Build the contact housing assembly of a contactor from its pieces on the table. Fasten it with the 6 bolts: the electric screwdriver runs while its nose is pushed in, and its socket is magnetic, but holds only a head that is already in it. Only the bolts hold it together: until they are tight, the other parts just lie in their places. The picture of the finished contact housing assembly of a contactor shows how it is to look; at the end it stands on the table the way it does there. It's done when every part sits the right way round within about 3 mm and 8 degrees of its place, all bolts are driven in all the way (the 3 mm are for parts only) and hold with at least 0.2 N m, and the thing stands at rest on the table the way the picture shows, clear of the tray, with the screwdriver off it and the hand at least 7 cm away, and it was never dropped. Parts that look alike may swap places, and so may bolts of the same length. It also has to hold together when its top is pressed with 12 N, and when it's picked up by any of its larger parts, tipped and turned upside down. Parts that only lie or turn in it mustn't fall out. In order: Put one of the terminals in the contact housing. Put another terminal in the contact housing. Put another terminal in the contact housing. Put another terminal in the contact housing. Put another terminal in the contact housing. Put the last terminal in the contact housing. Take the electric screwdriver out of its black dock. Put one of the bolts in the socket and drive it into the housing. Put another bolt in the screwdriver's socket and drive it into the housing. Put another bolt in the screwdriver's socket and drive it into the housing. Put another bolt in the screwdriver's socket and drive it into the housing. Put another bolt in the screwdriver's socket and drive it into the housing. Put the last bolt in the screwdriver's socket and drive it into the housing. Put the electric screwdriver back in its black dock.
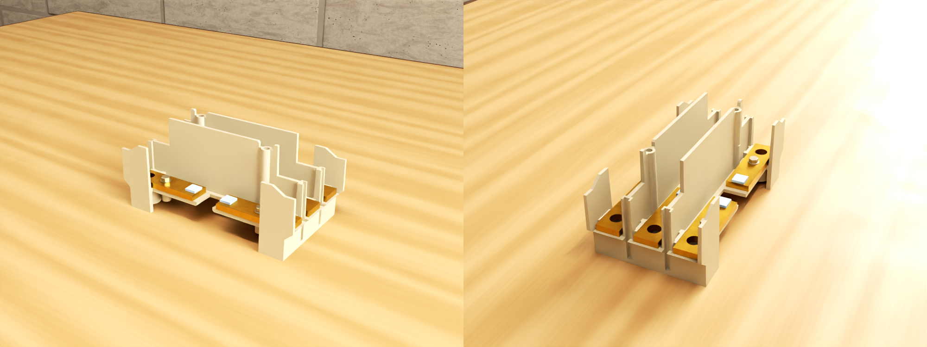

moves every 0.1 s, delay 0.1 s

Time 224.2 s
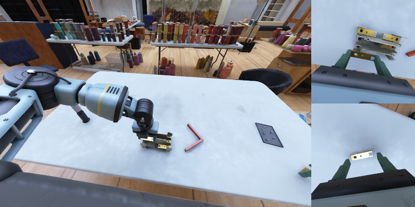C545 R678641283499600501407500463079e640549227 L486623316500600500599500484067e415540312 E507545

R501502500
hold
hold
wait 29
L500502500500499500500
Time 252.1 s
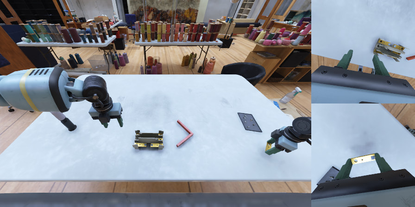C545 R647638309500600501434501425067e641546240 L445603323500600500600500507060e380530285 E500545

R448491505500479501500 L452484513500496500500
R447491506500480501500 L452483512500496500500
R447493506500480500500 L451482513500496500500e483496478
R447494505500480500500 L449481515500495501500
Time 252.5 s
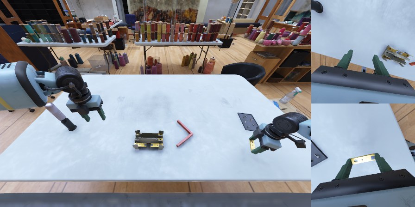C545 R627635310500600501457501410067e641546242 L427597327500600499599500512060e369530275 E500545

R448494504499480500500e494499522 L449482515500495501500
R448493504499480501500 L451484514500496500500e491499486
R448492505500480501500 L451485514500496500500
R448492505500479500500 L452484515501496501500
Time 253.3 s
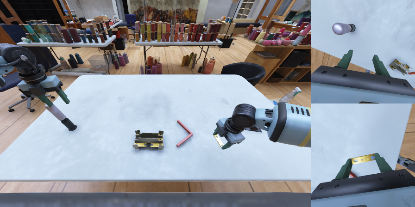C545 R579629314500600500521500402067e631546265 L382583340501600499597499525060e363529265 E500545

R448495504500480500500 L456509514501497501500e505502508
R448495503500480501500e471500534 L464512512501497501500
R447492505501480501500 L476509509e504499507
R449499500499480500500 L487516502499499501500
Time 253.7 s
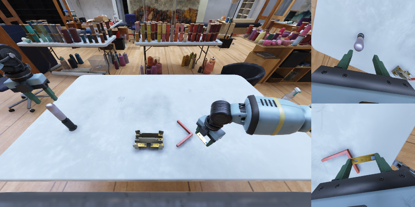C545 R559627316500600501546500411067e620545281 L365585345501600500595499530060e365531268 E500545

R448488506501479501500 L495497503
R449495502499479500500e458498528
R448496503500480500500
R448497505501480500500
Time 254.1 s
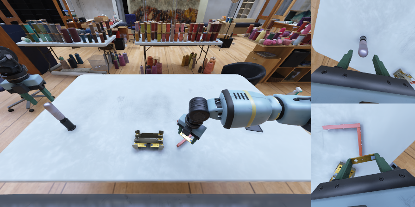C545 R534622316500600500574500432067e604545293 L359586346500600500595500532060e365530268 E500545

R448501504500480501500
R447501504500480501500e452503517
R446501503500480500500
R445500503500480500500
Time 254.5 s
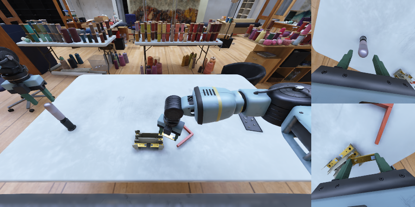C545 R511622318499600500591500457067e583546302 L359587346500600500595500532060e365530268 E500545

R446500504500480501500
R449501506501481501500e449503503
R456503505501485500500
R464504503501489500500 L500501500
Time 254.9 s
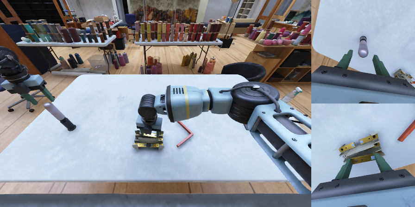C545 R488622320500600500599500486067e561548305 L359587346500600500595500532060e365530268 E500545

R477505502500494501500
R488502502
R496501501
hold
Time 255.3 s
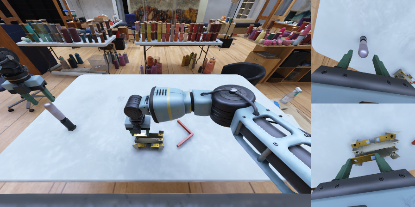C545 R477624321499600500600501497067e550550304 L359587346500600500595500532060e365530269 E500545

hold
R500500500500499500500
hold
hold
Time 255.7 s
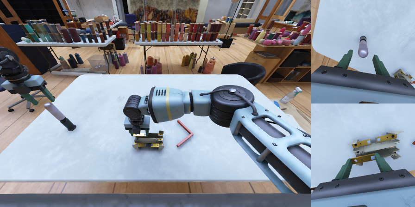C545 R476624321499600500600501498067e550551304 L359587346500600500595500532060e365530269 E500545

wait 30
R500501499500500499500
R500504498
R500507498500501499500
R500508499
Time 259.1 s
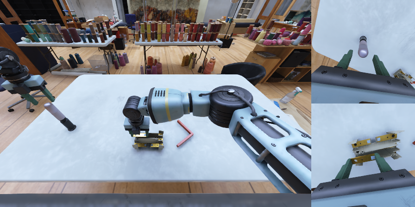C545 R476625321500600500600500498067e549551304 L359587346500600500595500532060e365530269 E500545

R500509500
R500510500
R500510500
R500510500
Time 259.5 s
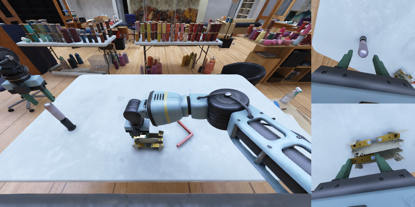C545 R476629320500600500600500497067e548553304 L359587346500600500595500532060e365530269 E500545

R500513500
R500516500
R500517500e496507498
R501520500
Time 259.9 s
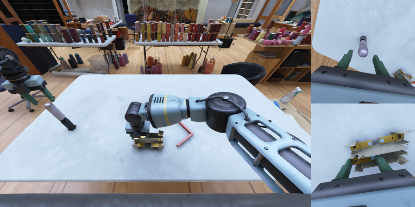C545 R476633321499600500600501497068e548556304 L359587346500600500595500532060e365530269 E500545

R501518500
R499507500
hold
R501501500
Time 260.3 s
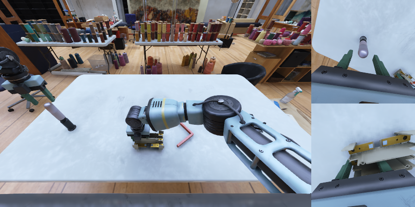C545 R476639321500600500600500497067e546559302 L360587346500600500595500532060e365530269 E500545

hold
R500500500
hold
hold
R500500500
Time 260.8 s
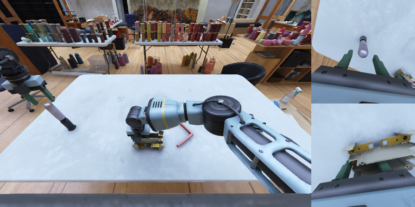C545 R476639321500600500600500497067e546559302 L359587346500600500595500532060e365530269 E500545

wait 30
R500498500
R500494500
R500487500
R499479501
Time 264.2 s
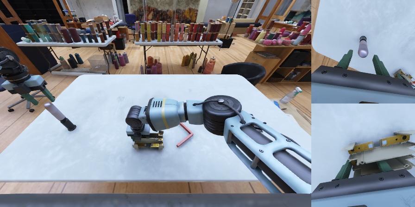C545 R476639321500600500600500497067e547558302 L359587346500600500595500532060e365530269 E500545

R499474501
R500474499
R500478499e502485503
R500484500
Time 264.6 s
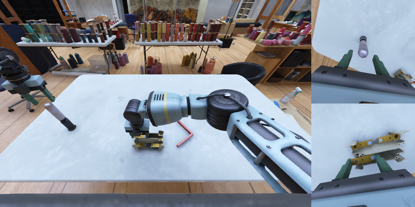C545 R476628321500600500600500497067e548553304 L359587346500600500595500532060e365530269 E500545

R500489500
hold
hold
hold
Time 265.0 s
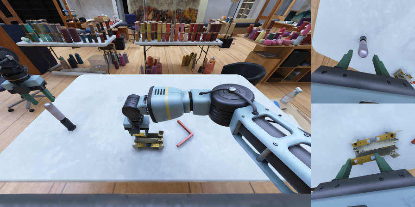C545 R476623320500600500600500497067e549549304 L359587346500600500595500532060e365530268 E500545

hold
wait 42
R501499502503499499500
R502499504506499498500
R502499504509500496500
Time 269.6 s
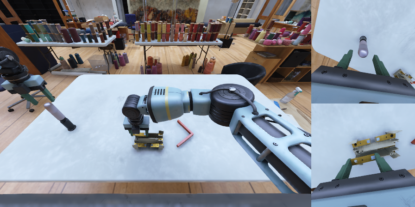C545 R476623321501600501600499497067e549549304 L359587346500600500595500532060e365530268 E500545

R502500503510500495500
R500501502510500496500
R498502501508500497500
R498503498
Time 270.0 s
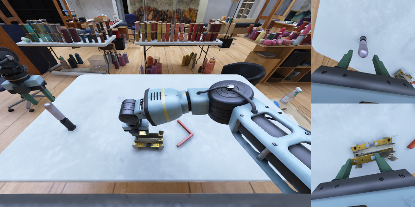C545 R477623322507599515600494497067e546546304 L359587346500600500595500532060e365530268 E500545

R498502497501500499500
R499501498
hold
hold
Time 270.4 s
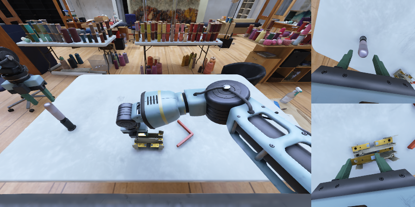C545 R476624321509598519600492497067e544546304 L359587346500600500595500532060e365530268 E500545

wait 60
R503498503
R508496507498500501500
R515492516496500502500
R522489525494500503500
